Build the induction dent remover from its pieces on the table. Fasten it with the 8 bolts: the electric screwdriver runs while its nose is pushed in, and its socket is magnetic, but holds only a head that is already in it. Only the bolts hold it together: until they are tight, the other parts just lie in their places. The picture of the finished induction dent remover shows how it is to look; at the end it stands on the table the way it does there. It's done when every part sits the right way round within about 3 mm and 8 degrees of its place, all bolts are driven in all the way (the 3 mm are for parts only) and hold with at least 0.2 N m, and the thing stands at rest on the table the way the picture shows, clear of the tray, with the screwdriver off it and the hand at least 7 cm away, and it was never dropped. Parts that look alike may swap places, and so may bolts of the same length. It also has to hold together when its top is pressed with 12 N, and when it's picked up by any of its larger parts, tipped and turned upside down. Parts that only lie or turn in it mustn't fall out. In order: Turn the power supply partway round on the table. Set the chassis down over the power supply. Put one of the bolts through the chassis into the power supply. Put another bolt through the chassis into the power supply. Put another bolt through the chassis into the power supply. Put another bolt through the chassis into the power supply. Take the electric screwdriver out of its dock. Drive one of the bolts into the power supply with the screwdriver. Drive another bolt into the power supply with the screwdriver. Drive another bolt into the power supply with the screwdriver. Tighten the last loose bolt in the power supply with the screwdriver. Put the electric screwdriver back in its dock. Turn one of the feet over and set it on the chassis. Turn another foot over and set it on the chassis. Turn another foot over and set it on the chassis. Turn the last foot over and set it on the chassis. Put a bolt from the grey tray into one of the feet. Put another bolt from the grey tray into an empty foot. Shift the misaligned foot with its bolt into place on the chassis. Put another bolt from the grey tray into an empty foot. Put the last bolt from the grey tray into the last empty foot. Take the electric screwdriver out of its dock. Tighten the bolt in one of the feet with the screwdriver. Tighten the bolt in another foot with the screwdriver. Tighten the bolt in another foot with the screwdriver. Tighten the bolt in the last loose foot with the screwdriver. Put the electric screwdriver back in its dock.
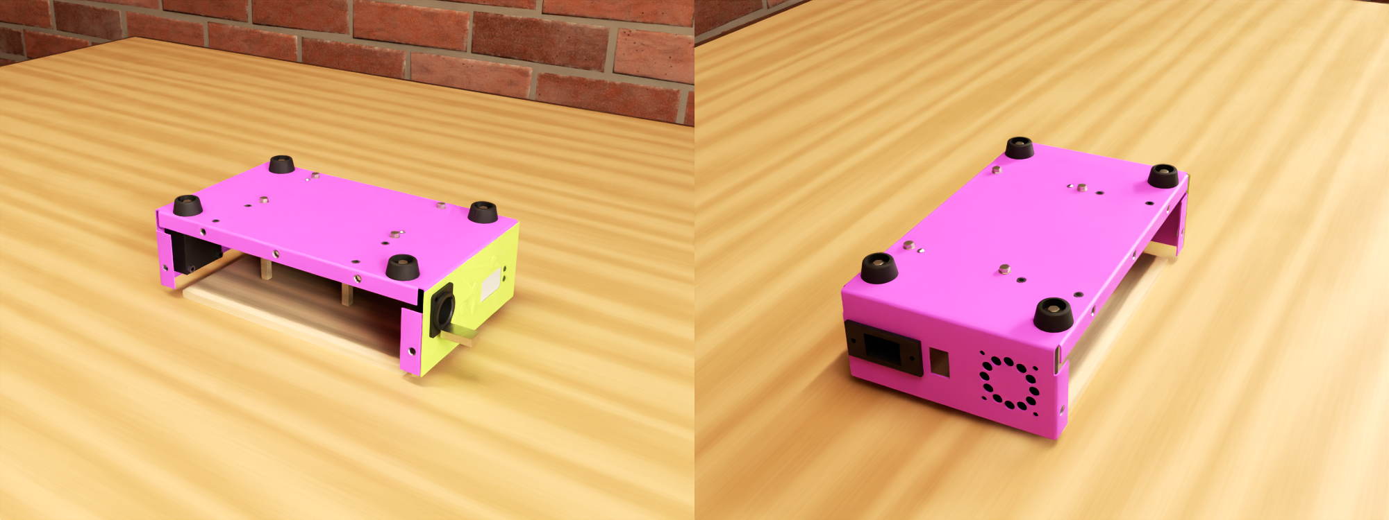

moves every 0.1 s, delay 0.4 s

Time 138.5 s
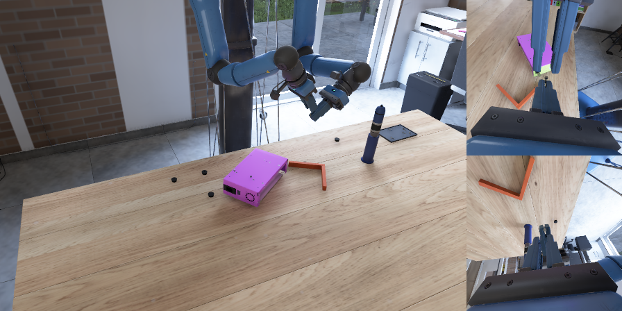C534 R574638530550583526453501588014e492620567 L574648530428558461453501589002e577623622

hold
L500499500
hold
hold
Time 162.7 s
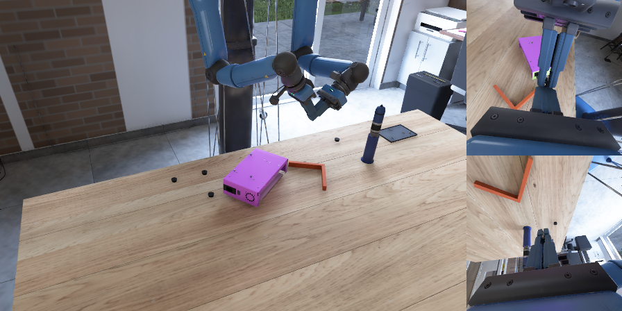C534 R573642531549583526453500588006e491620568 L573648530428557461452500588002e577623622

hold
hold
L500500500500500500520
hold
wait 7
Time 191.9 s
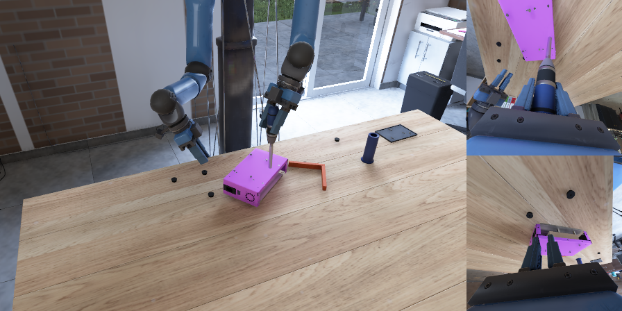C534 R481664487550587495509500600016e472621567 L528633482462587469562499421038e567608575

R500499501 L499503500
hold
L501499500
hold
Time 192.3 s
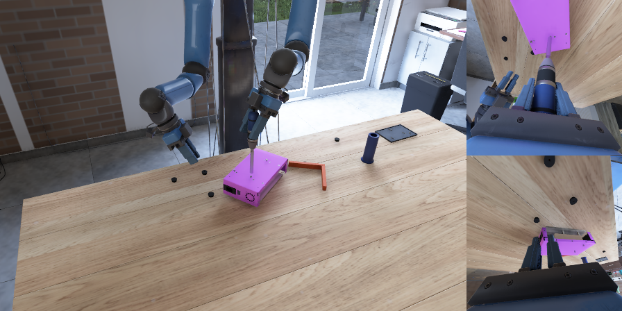C534 R475662485550586493514500599016e471621565 L515636480458587473555500416038e562604570

hold
hold
hold
hold
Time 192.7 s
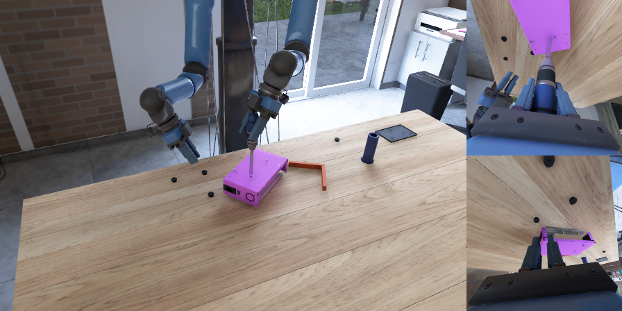C534 R475662485550587493514500599016e471621565 L516636479458587473555500416038e561604570

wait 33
L500500501
L500503500
L501506499
L501504499
L501504500
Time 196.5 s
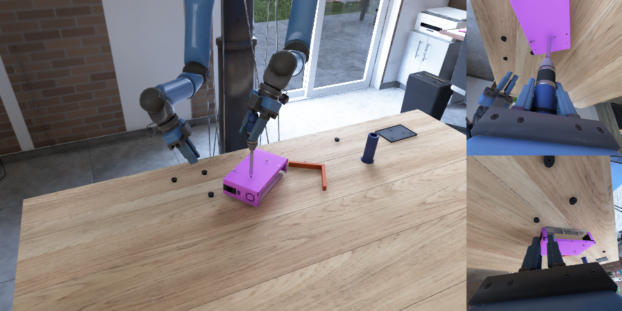C534 R475662485550587493514500599016e471621565 L516636479458587473555500416038e561604570

L500506500
L500506500
L500506500
L500506500
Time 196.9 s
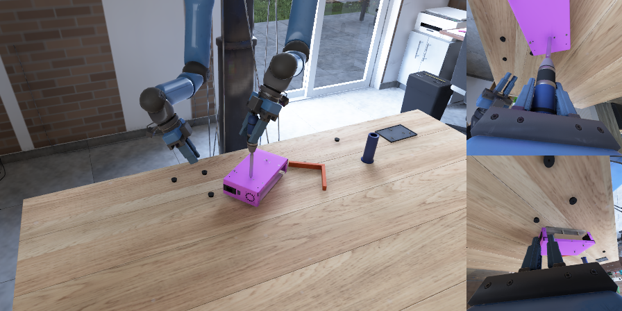C534 R475662485550587493514500599016e471621565 L516638479458586473555500416038e562604570

hold
hold
hold
hold
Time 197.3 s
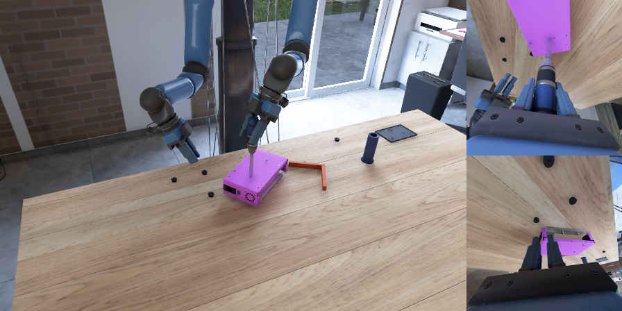C534 R475662485550587493514500599016e471621565 L516639479458586473555500416038e562604570

hold
L501505500
hold
hold
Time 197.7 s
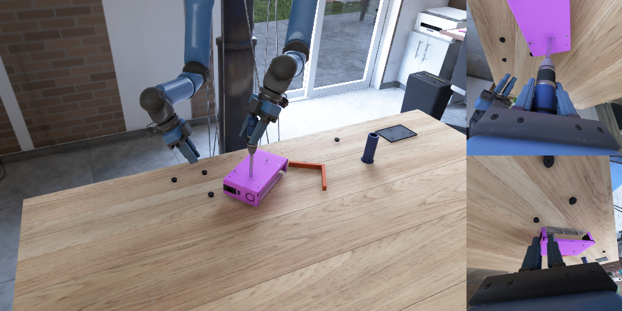C534 R475662485550587493514500599016e471621565 L516639479458586473555500416038e562604570

hold
hold
hold
L500505500
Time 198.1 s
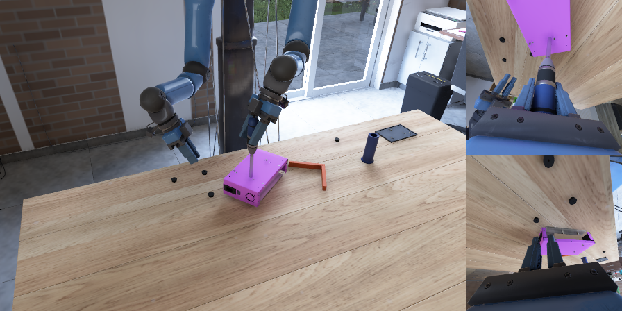C534 R475662485550587493514500599016e471621565 L516640479458586473555501416038e562604570

hold
hold
L500503500
hold
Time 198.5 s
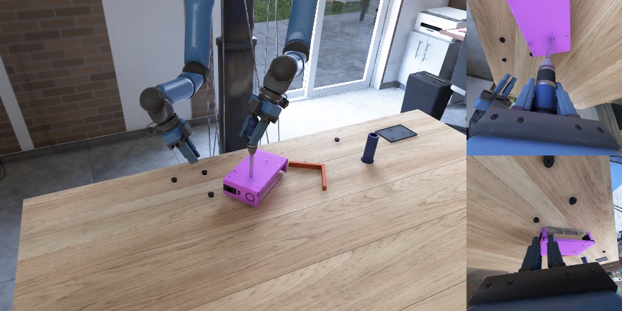C534 R475662485550587493514500599016e471621565 L516640479458586473555501416038e562604570

hold
L500504501
hold
hold
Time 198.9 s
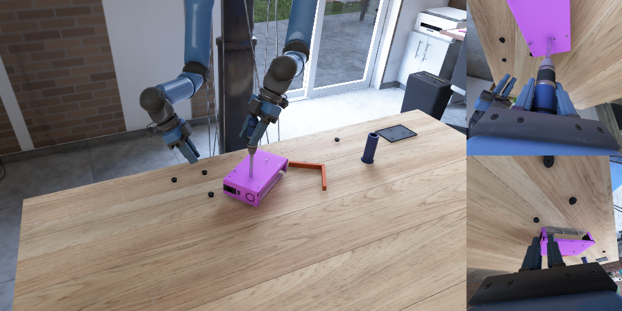C534 R475662485550587493514500599016e471621565 L516640479458586473555501416038e562604570

hold
L501504500
hold
L500504500
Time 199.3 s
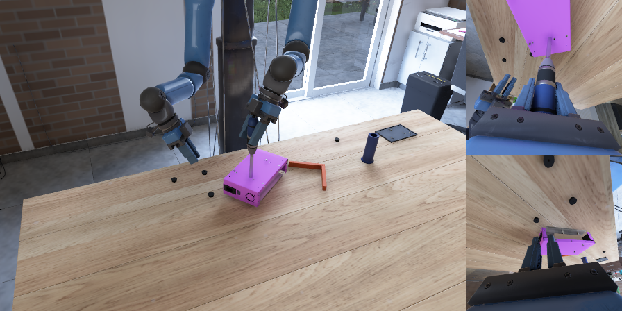C534 R475662485550587493514500599016e471621565 L516640479458586472555500416038e562604570

hold
L500504500
hold
hold
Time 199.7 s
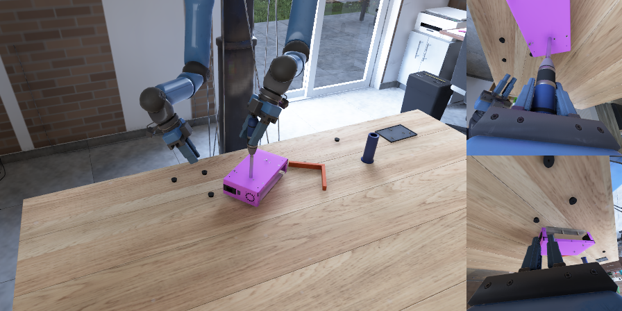C534 R475662485550587493514500599016e471621565 L516640479458586473555500416038e562604570

hold
L500504500
hold
L500504501
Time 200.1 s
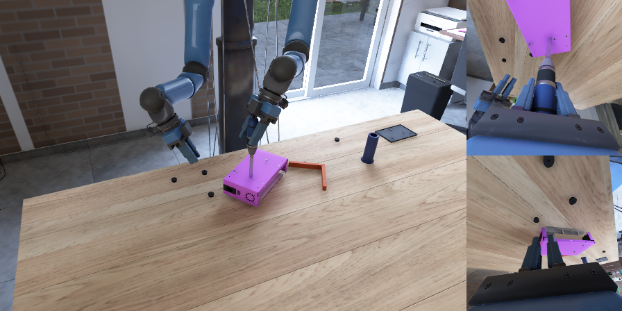C534 R475662485550587493514500599016e471621565 L516640479458586473555500416038e562604570

hold
L501505500
hold
hold
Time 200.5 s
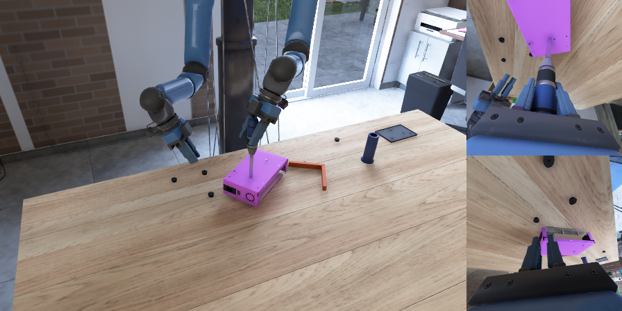C534 R475662485550587493514500599016e471621565 L516640479458587472555500417038e561604570

hold
hold
hold
hold
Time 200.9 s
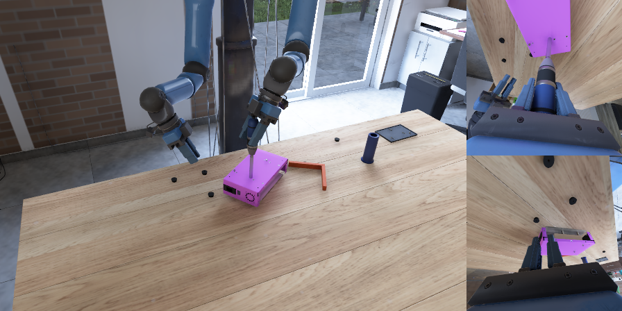C534 R475662485550587493514500599016e471621565 L516640479458586473555500416038e562604570

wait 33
L500503501
L500500501
L500497501
L501492500
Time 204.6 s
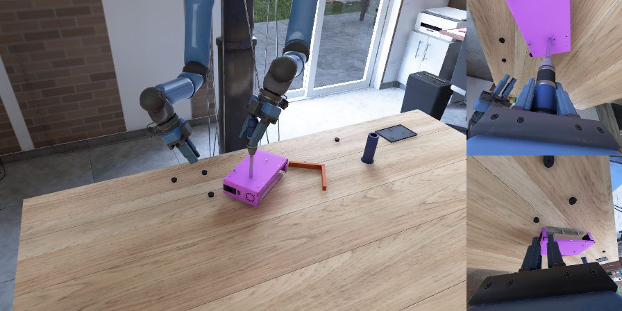C534 R475662485550587493514500599016e471621565 L516640479458586473555501416038e562604570

L500486500
L496482502
L490484507
L480488513
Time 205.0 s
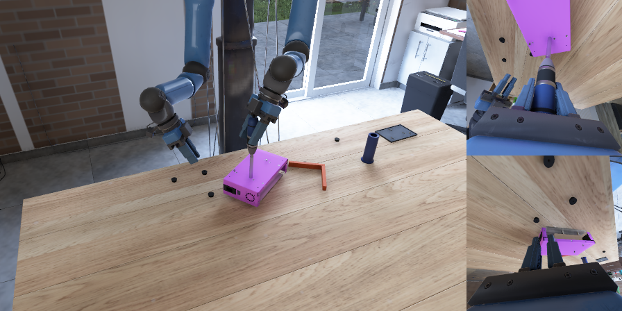C534 R475662485550587493514500599016e471621565 L516640479458586472555500416038e562604570

L473494518
L475503518
L482509514
L491510507
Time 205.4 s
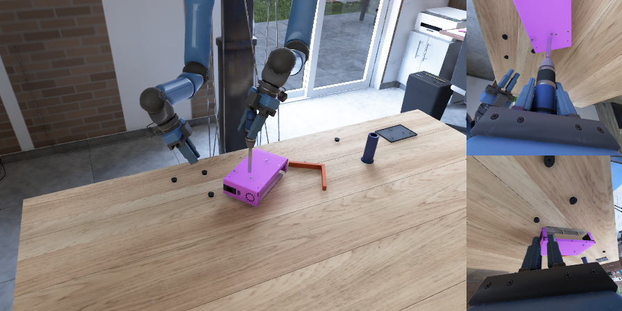C534 R475662485550587493514500599016e471621565 L513633481458587472555500416038e559604570

L499506502
hold
hold
hold
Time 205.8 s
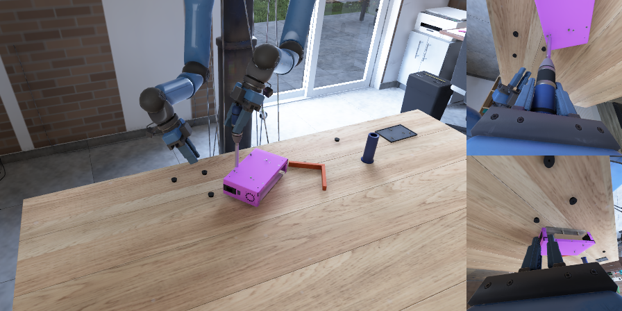C534 R475662485550587493514500599016e471621565 L503635487458587472555500416038e557606574

hold
hold
hold
hold
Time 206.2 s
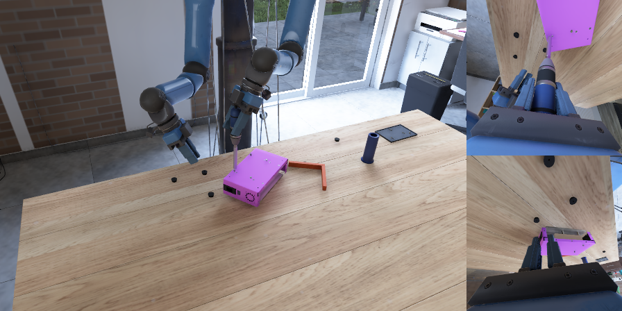C534 R475662485550587493514500599016e471621565 L503636487458586473555500416038e557606574

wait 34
L500500501
L499503501
L499506501
L499505501
L500504501
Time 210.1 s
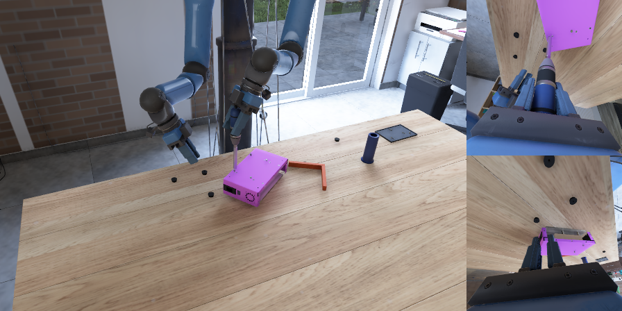C534 R475662485550587493514500599016e471621565 L503637487458586473555500416038e557606574

L500504501
L500506500
L500506500
L500505500
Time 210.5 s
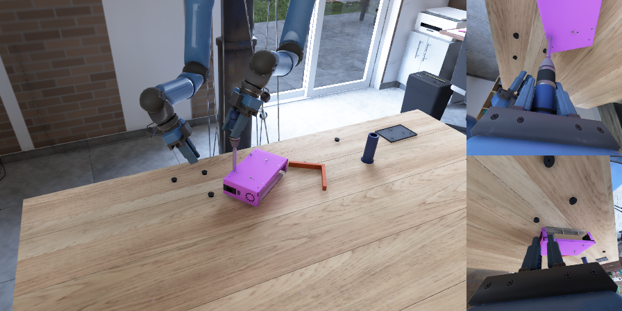C534 R475662485550587493514500599016e471621565 L502638487458586472555500416038e557606575

hold
hold
hold
hold
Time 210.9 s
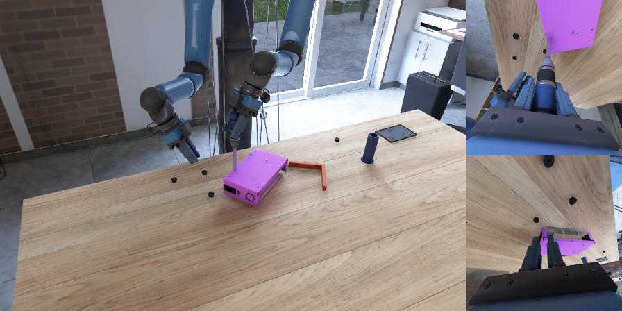C534 R475662485550587493514500599016e471621565 L502639487458587472555500416038e557606575

hold
hold
hold
hold
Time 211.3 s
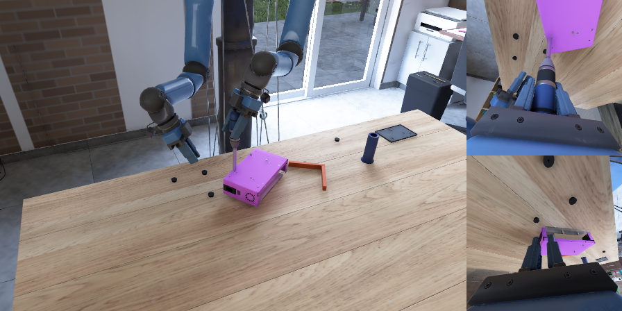C534 R475662485550587493514500599016e471621565 L502639487458587473555500416038e557606575

hold
L500504500
hold
L501505501
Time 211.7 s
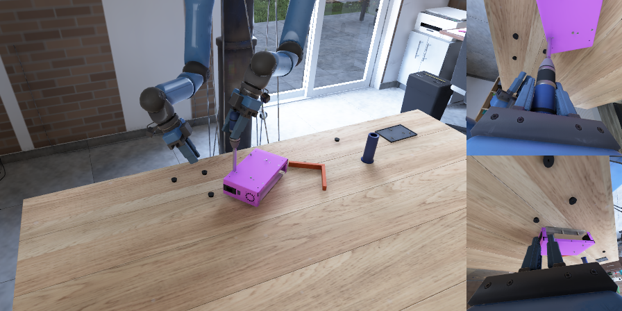C534 R475662485550587493514500599016e471621565 L502639487458586472555500416038e557606575

hold
hold
hold
hold
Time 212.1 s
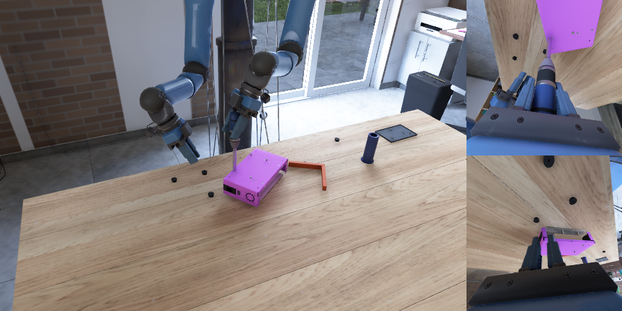C534 R475662485550587493514500599016e471621565 L502640487458587473555500416038e556606575

L500505500
hold
hold
hold
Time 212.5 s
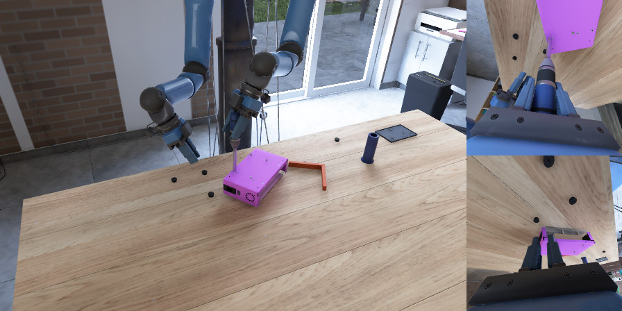C534 R475662485550587493514500599016e471621565 L502640487458586472555500416038e557607575

hold
hold
hold
hold
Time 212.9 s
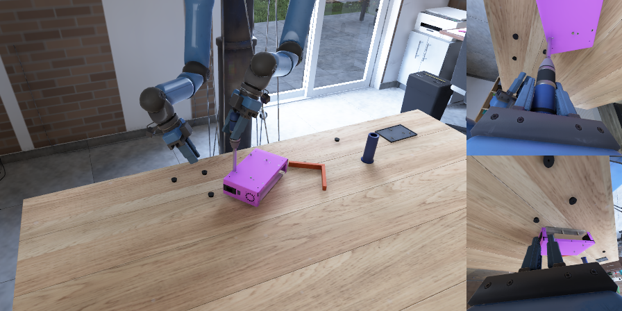C534 R475662485550587493514500599016e471621565 L502640487458586472555500416038e557606575

L500505500
hold
L500504501
hold
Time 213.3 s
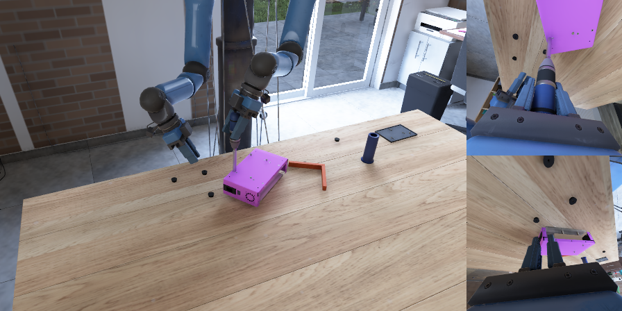C534 R475662485550587493514500599016e471621565 L502640487458586472555500416038e557607575

hold
hold
L500505500
hold
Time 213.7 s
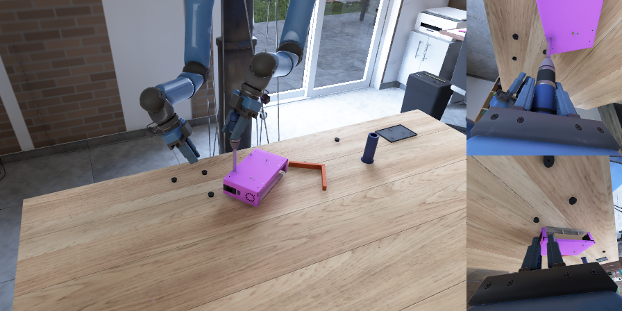C534 R475662485550587493514500599016e471621565 L502640487458586472555500416038e557607575

hold
L500504501
hold
hold
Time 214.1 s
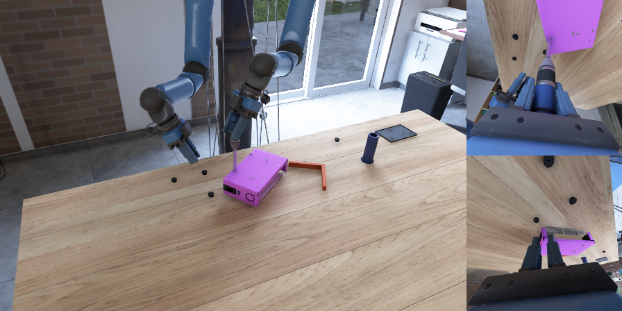C534 R475662485550587493514500599016e471621565 L502640487458587472556500417038e557606575

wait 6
L500502500
L501499500
L501495500
L501491500
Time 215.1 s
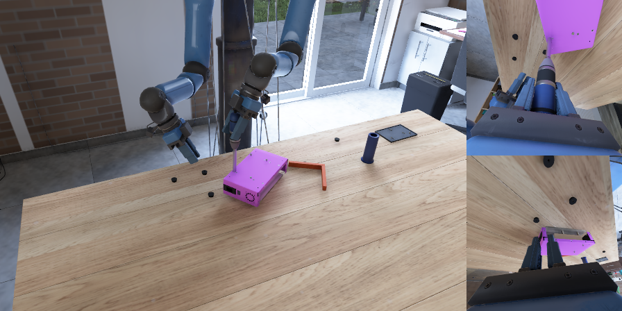C534 R475662485550587493514500599016e471621565 L502640487458586472555500416038e557607575

L502484503
L504482508
L509485518
L517487528
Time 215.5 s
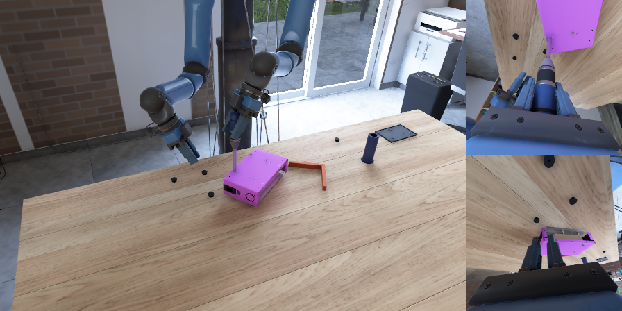C534 R475663485550587493514500599016e471621565 L502639487458586473555500416038e557606575

L522492535
L523500537
L521507534
L517511527
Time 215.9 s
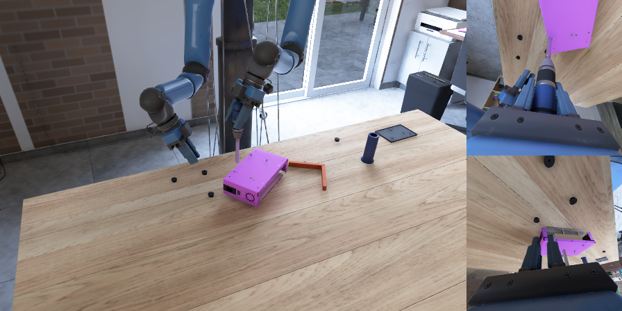C534 R475662485550587493514500599016e471621565 L507632495458586472555500416038e559610580

L511511517
L505509507
L501505501
hold
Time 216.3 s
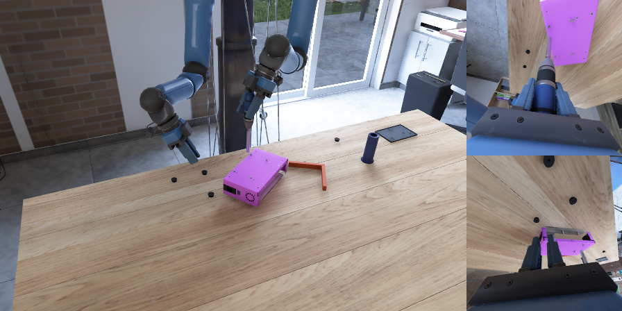C534 R475662485550587493514500599016e471621565 L516634509458586472555500417038e565617593

hold
hold
hold
L501499500
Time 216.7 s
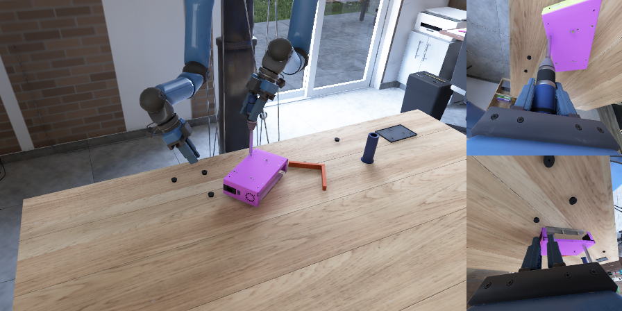C534 R475662485550587493514500599016e471621565 L517637511458586473555500416038e566618596

hold
hold
hold
hold
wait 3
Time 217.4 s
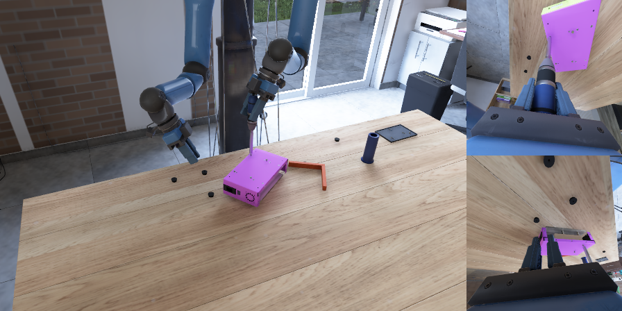C534 R475662485550587493514500599016e471621565 L517637511458586473555500416038e566618595

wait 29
L501502501
L502505500
L502504500
L501504501
L501506501
L501506500
L501505500
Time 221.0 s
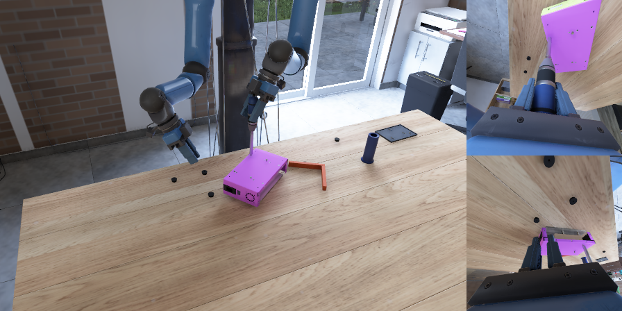C534 R475662485550587493514500599016e471621565 L517638511458586472555500416038e567618596

L500504500
hold
hold
hold
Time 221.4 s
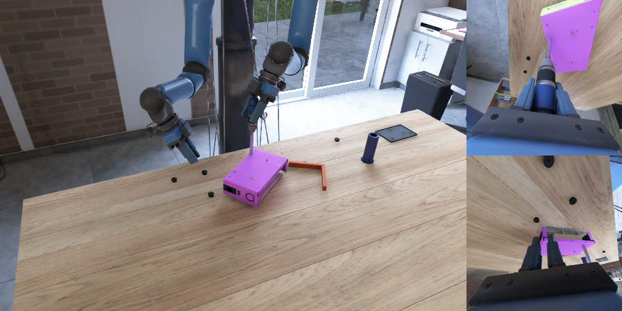C534 R475662485550587493514500599016e471621565 L517639511457586472555500416038e567618596

L500504500
hold
L500504500
hold
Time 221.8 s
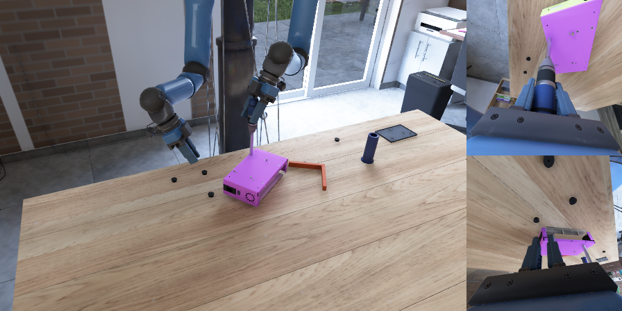C534 R475662485550587493514500599016e471621565 L517639511458586472555500416038e567618596

hold
hold
hold
hold
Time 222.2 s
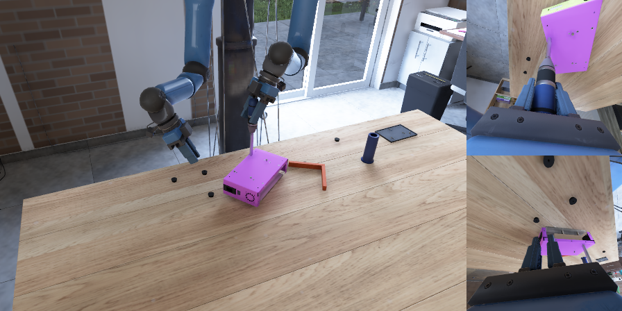C534 R475662485550587493514500599016e471621565 L517639511458586472555500416038e567618596

hold
L501504500
hold
hold
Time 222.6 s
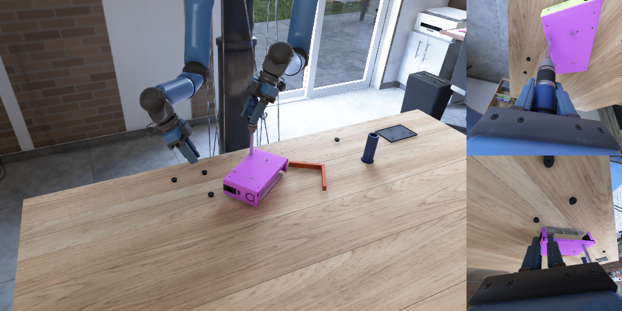C534 R475662485550587493514500599016e471621565 L517639511458586473555500416038e567618596

hold
L500504500
hold
hold
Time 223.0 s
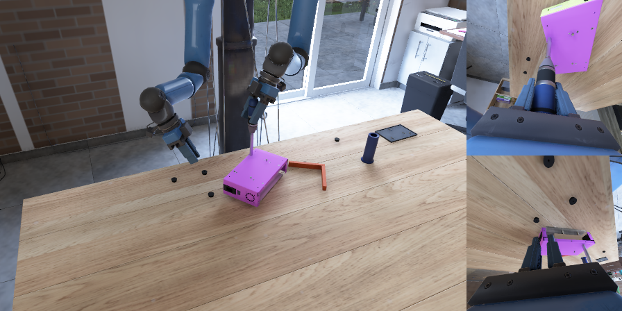C534 R475662485550587493514500599016e471621565 L517640511457586473555500416038e567618596

hold
hold
L500504500
hold
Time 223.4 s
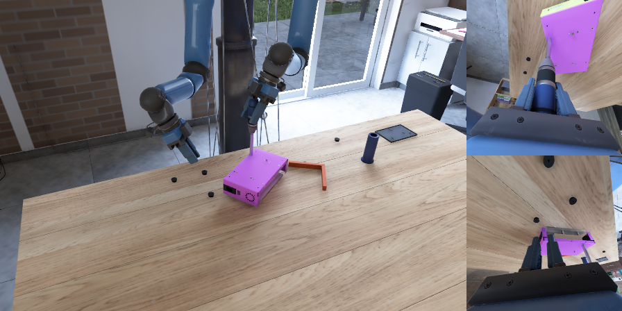C534 R475662485550587493514500599016e471621565 L517640511458586473555500416038e567618596

hold
hold
hold
hold
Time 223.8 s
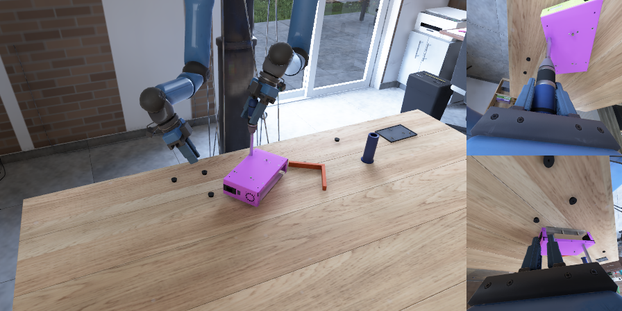C534 R475662485550587493514500599016e471621565 L517640511458586473555500416038e567618596

hold
hold
hold
hold
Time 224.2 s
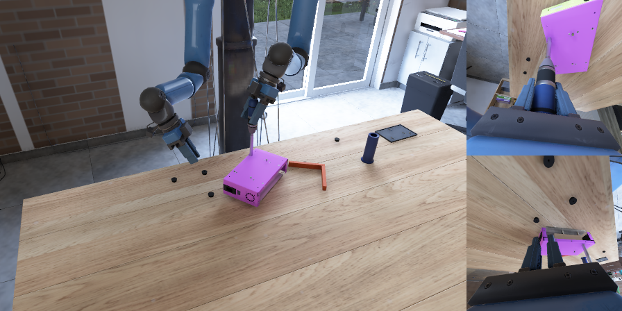C534 R475662485550587493514500599016e471621565 L517640511458586473555500416038e567618596

hold
L501504501
hold
hold
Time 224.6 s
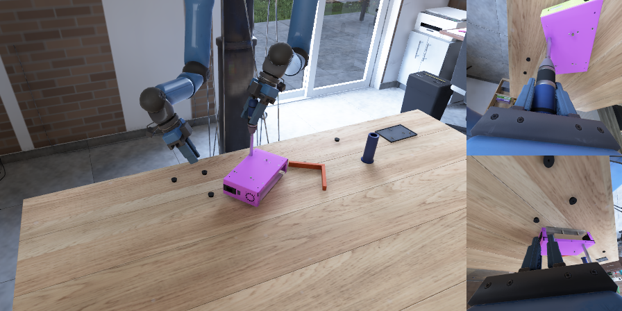C534 R475662485550587493514500599016e471621565 L517640511458586473555500416038e567618596

L500503500
hold
hold
hold
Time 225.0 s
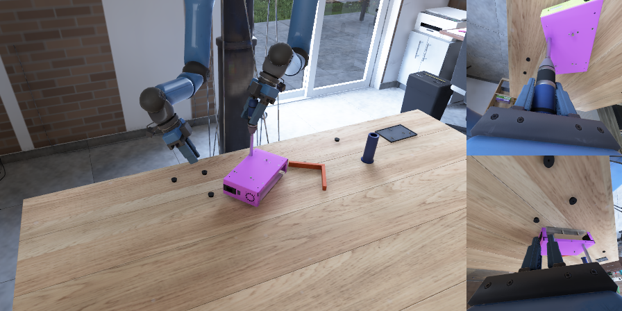C534 R475662485550587493514500599016e471621565 L517640511458586472555500416038e567618597

hold
L501502500
L500500500
L500497499
